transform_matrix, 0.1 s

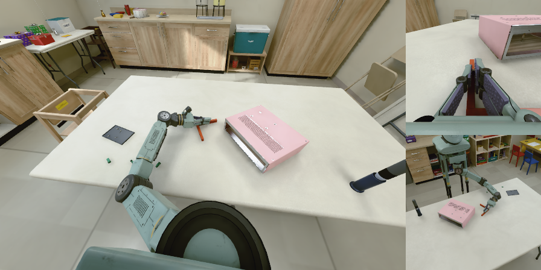R 825 66 33, 39 -88 -26, -91 -40 0, 5. Base. Camera 233 10 576, 65 9 -75, 13 -99 0
matrix: 0.103 -0.915 0.391 0.825 -0.235 -0.404 -0.884 0.066 0.966 -0.001 -0.257 0.033; gripper: 0.005
base: 0.000 0.000 0.000

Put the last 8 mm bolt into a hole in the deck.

matrix: 0.102 -0.914 0.393 0.825 -0.239 -0.406 -0.882 0.066 0.966 -0.004 -0.260 0.035; gripper: 0.000
